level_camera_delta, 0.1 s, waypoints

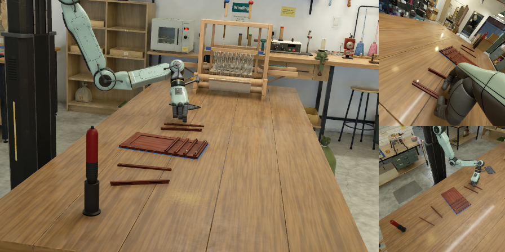R 15 546 1965, 13 99 0, 1 0 -100, 9, tips 22 37 129, 24 76 130, 8 52 89, -13 48 80. Base. Camera 566, 2 28 96, 100 -7 0

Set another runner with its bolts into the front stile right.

R500509500500499500501t500501500i500499500m500500499r500500499 B501500500
